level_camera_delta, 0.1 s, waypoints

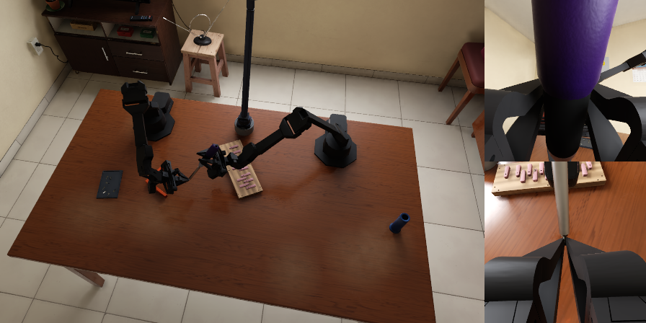R -257 1297 762, 68 70 22, 30 0 -95, 2. L -183 1151 785, -77 -59 -24, -30 0 95, 29. Camera 1395, -1 83 55, 100 1 0

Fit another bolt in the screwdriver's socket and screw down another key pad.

R499501500500500500498 L500500501500500500490
